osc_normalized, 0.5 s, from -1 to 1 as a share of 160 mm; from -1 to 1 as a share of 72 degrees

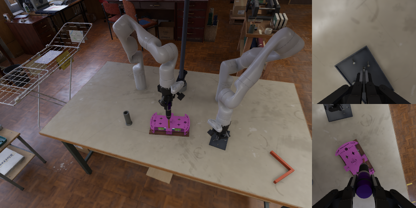R 468 35 1023, 1 0 -100, 94 -33 1, 31. L 441 335 802, 0 0 -100, -64 -77 -1, 2. Camera 1136 250 1712, -66 -28 -69, -32 94 -8

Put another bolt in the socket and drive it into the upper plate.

[0.000, 0.000, 0.000, 0.000, 0.000, 0.000, 0.66, 0.004, 0.001, 0.055, 0.000, 0.000, 0.000, 1.00]
